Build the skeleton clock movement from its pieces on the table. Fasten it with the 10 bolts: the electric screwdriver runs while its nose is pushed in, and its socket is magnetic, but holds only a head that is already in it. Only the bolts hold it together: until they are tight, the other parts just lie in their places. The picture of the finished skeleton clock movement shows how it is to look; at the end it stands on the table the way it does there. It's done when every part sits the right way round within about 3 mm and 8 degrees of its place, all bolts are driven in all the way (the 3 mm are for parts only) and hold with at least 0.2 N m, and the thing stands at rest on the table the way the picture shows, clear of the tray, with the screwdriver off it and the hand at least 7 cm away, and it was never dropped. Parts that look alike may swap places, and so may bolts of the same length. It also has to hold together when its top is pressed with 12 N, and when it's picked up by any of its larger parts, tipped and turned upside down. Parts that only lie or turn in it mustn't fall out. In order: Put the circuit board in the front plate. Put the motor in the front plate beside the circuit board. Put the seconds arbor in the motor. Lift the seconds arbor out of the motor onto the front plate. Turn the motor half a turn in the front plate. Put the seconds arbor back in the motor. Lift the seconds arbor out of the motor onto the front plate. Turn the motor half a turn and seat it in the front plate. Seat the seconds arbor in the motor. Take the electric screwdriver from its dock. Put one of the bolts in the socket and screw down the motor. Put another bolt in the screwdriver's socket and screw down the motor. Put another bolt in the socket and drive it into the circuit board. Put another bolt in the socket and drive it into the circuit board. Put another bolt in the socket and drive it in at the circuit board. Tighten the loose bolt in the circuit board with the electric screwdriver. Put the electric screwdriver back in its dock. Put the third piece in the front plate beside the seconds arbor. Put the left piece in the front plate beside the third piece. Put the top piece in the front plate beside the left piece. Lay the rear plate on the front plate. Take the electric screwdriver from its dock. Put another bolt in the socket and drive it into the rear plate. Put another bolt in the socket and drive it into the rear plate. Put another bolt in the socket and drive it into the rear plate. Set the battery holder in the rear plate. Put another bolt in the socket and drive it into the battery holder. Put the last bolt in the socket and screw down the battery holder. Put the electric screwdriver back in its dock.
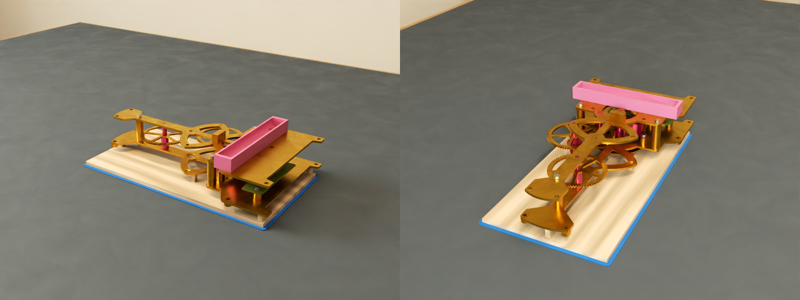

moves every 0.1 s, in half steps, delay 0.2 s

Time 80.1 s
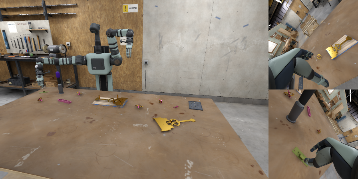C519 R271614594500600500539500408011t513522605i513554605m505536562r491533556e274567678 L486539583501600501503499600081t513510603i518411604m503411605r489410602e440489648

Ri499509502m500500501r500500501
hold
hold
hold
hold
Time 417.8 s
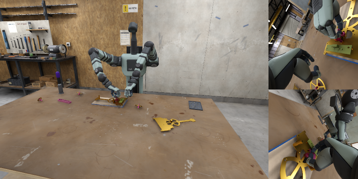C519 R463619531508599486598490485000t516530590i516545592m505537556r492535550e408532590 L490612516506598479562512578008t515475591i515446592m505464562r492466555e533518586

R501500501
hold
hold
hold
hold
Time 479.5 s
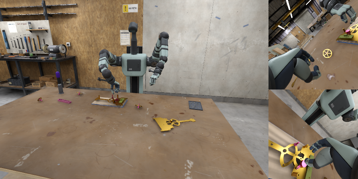C519 R460607532501600497540502592030t512519604i520561606m505561605r492534556e439538576 L539592537481597484538522590008t515475591i515446592m505464562r492466555e569497610

R511500488500434503500 L575464517512498484500
R510498487500434503500t500499500 L577464518511498486500
R507504490500444503500 L568470516511498488500
R506516494500458503500 L555476512510500490500
R501526496499474501500 L540480508508500491500
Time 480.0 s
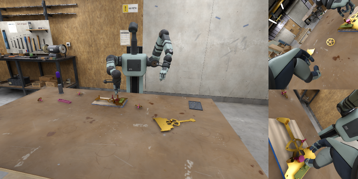C519 R463606527501600499480502598031t512518604i520561605m505561605r492534556e452549574 L560583541494600495538507592008t515475591i515446592m505464562r492466555e571492621

R499528499 L527484504506500494500
R497522503 L516488501503498494500
L506494503
L500496503500500500500
hold
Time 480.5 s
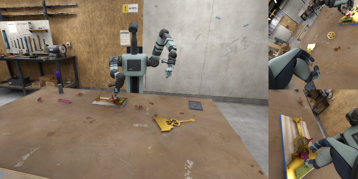C519 R464613526500600498465502594031t512518604i520561605m505561605r492534556e455555573 L569579542501600500537499593008t515475591i515446592m505464562r492466555e570492623

hold
hold
hold
hold
hold
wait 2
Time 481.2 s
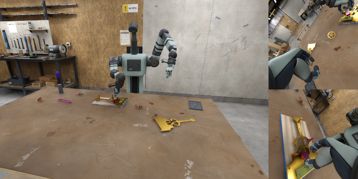C519 R464612526500600498465502594031t512518604i520561605m505561605r492534556e455554573 L569579542500600500537500593008t515475591i515446592m505464562r492466555e571492623

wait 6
R497504506
R497510509
R497518509503498500500
R499522507
R499524507 L499500501
R499522504
R499514504
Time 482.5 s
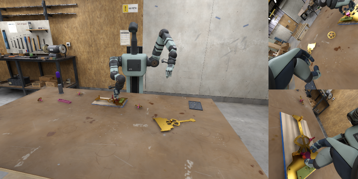C519 R464618527500600500465500594031t512518604i520561605m505561605r492534556e455557573 L569579542500600500537500593008t515475591i515446592m505464562r492466555e571492623

hold
hold
hold
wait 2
R497496503
R497496500500502500500
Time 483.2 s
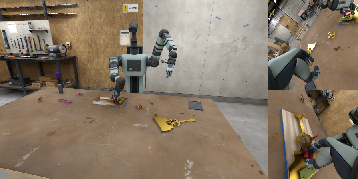C519 R464619527500600500465500594031t512518604i520561605m505561605r492534556e455559573 L569579542500600500537500593008t515475591i515446592m505464562r492466555e571492623

hold
R499498504
hold
hold
Rt500502500i500498500m500497500
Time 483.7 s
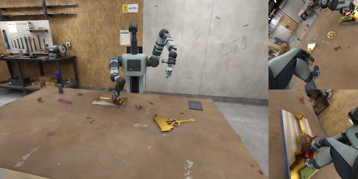C519 R464619527500600500465500594031t512518604i520561605m505561605r492534556e455559573 L569579542500600500537500593008t515475591i515446592m505464562r492466555e571492622

Rt500505500i500494500m500494500
Rt500508500i500491500m500491500
Rt500510500i500489500m500494500
Rt500507501i500494500m500499500
Rt500502499i500499499m500497498
Rt501507497i499497498m500494497r500500498
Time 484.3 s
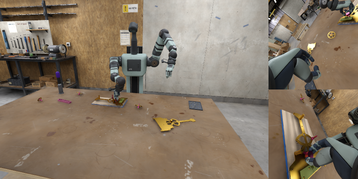C519 R464619527500600500465500594018t512523605i520553606m505554606r492534556e455559573 L569579542500600500537500593008t515475591i515446592m505464562r492466555e571492622

Rt502513495i499494497m500492497
Rt502514496r500500497
Rt501514496i499493498m500492498
Rr500500498
Rr500500498
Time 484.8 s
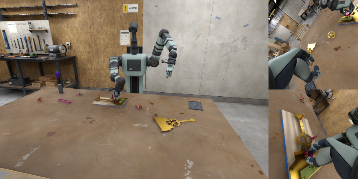C519 R464619527500600500465500594017t513524604i520553605m505553605r492534553e455559573 L569580542500600500537500593008t515475591i515446592m505464562r492466555e571492622

Rr500500498
Rr500500498
R497492503r500500498
R497480503r500501498
R497466506r500501498
R499456507r500501498
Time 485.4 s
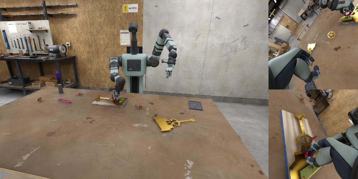C519 R464618527500600500465500594017t513524604i520552605m505553606r492534550e455558573 L569579542500600500537500593008t515475591i515446592m505464562r492466555e571492622

R499456504
R497464503r500501499
R497478506
hold
R499498504
